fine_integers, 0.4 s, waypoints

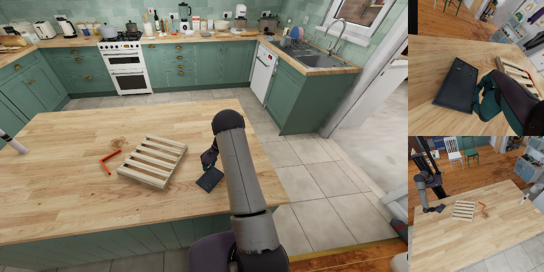R 526 47 23, -1 2 -100, -53 85 3, 0, tips 18 39 106, 19 52 108, 7 44 68, -10 42 60, -21 40 55. Base. Camera 24 144 807, 70 -9 -71, -13 -99 0
52629,4678,2285,8611,-30130,-424,0,1754,3917,10582,1910,5174,10774,671,4433,6750,-988,4166,5988,-2111,4014,5464,0,0,0

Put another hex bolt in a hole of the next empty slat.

57904,2193,2205,-152,-31449,-426,0,1737,4154,10483,1904,4988,10615,667,4381,6782,-991,4149,5986,-2097,3963,5502,3,-4,0
